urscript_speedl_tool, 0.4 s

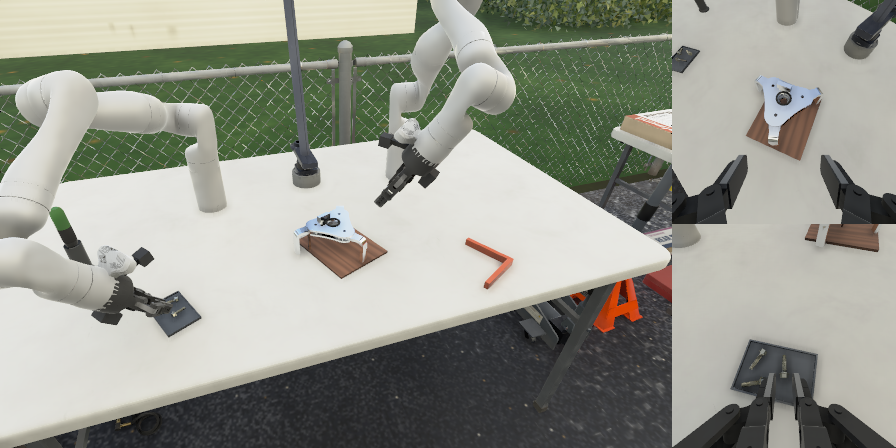R -381 614 578, 33 80 50, 84 0 -55, 18. L 120 465 789, -49 84 25, 46 0 89, 76. Camera 679, 0 58 82, 100 0 0

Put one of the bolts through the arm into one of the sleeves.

speedl(in_tool([-0.005, 0.000, 0.069, 0.00, 0.00, 0.00]), a=5) # right
rq_move(202) # right
speedl(in_tool([0.000, 0.000, 0.000, 0.00, 0.00, 0.00]), a=5) # left
rq_move(30) # left
